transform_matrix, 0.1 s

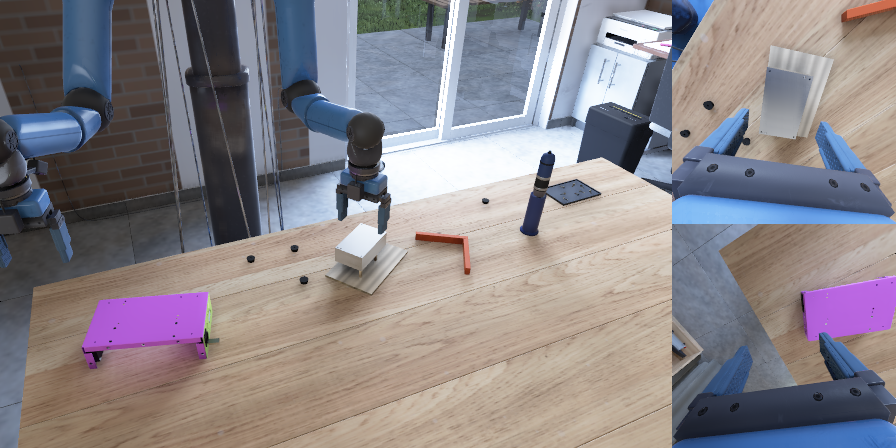R 566 -295 980, 1 0 -100, 0 100 0, 94. L 392 331 885, 0 0 -100, 63 77 0, 94. Base. Camera 1356 136 1547, -82 11 -56, 13 99 0
right matrix: -1.000 -0.001 0.006 0.566 -0.001 1.000 0.001 -0.295 -0.006 0.001 -1.000 0.980; gripper: 0.094
left matrix: -0.773 0.634 0.001 0.392 0.634 0.773 0.002 0.331 0.001 0.002 -1.000 0.885; gripper: 0.094
base: 0.000 0.000 0.000

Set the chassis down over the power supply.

right matrix: -1.000 -0.001 0.004 0.566 -0.001 1.000 0.001 -0.295 -0.004 0.001 -1.000 0.966
left matrix: -0.773 0.635 0.002 0.392 0.635 0.773 0.003 0.331 0.000 0.004 -1.000 0.870
